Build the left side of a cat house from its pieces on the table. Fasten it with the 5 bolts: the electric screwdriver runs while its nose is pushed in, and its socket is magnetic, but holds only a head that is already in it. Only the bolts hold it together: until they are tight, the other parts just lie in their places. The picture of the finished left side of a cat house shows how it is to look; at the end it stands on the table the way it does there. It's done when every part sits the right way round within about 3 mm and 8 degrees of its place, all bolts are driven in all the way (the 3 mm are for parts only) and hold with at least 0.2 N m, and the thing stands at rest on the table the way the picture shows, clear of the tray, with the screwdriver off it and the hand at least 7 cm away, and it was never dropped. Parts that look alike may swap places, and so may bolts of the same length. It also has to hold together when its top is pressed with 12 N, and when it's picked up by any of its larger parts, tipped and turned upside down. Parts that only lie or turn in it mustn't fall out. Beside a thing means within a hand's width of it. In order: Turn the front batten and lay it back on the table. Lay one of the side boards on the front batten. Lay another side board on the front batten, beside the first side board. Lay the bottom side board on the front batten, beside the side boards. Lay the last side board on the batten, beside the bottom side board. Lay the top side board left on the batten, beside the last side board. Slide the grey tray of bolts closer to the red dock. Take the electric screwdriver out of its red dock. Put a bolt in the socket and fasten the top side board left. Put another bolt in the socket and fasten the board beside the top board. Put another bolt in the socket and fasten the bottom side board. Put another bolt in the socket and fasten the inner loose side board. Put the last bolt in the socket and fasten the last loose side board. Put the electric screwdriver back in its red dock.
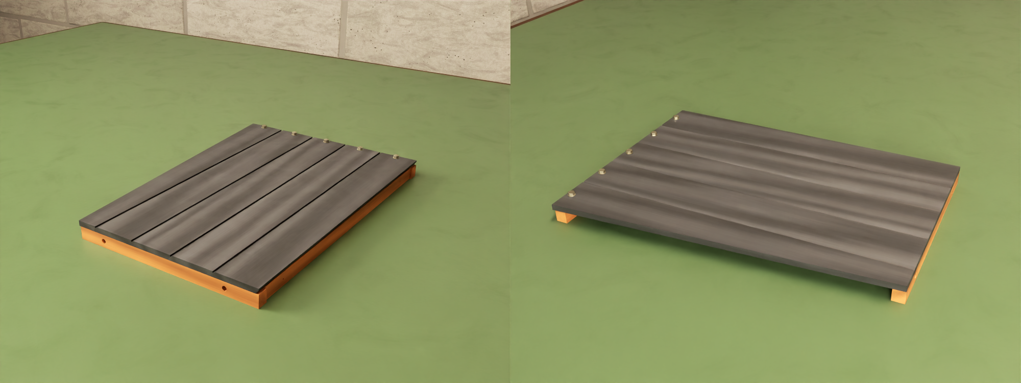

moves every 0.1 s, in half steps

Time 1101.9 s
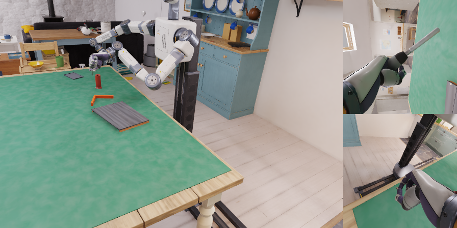C528 R368666795511596524592500460000t519542606i519554607m506545563r490543556l478542551e408585796 L386623609489564424597524506000t535435603i520461566m506462566r490466561l478467558e478635612

R499488471504508495500
R500480448508516492500 Li501492491
R498474428511522489500
R500466409514526487500 Ll499492491
R499462400516530483500
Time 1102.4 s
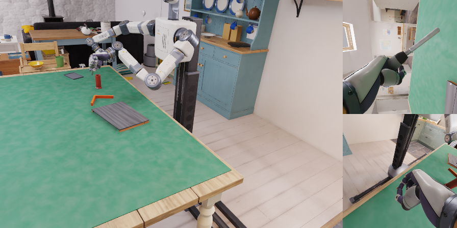C528 R368659779523593530583497445000t519542606i519554607m506545563r490543556l478542551e405586793 L386623609489564424597524506000t535435603i520461566m506462566r490466561l477467558e478635612

R502462394516530483500
R500462393516532483500 Ll500492491
R501464396516532483500
R501466396516532483500e472502460
R501470396516532483500
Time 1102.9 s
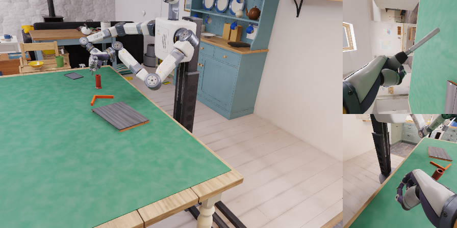C528 R369651755543584533567495426000t519542606i519554607m506545563r490543556l478542551e399588783 L386623609489564424597524506000t535435603i520461566m506462566r490466561l478467558e478636612

R499476395516532483500
R501484396516532483500 Lm499492492
R502488394516532483500
R501488392518534484500
R500488393518534484500e482508451
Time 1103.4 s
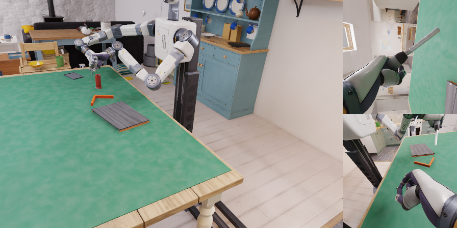C528 R370645725565570529540500408000t519542606i519554607m506545563r490543556l478542551e393591771 L386623609489564424597524506000t535435603i520461566m505462566r490466561l478467558e478636612

R500488393516534483500
R501490396516532483500
R502492399516532483500
R502492399516532483500t501512494e488506458
R502494399517532486500
